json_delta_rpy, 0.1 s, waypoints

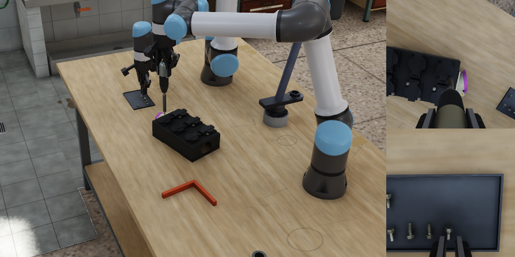R 426 -391 801, 0 1 -100, 0 -100 -1, 10. L 450 -94 1040, 1 2 -100, 49 -87 -1, 34. Camera 1084 1538 1946, -35 -76 -55, -91 41 2

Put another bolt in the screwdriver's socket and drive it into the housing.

{"right": {"position": {"x": 0.1, "y": -0.1, "z": 0.4}, "rotation": {"roll": 0.1, "pitch": -0.1, "yaw": 0.3}}, "left": {"position": {"x": -1.0, "y": -1.0, "z": -2.2}, "grip": 0.28}}
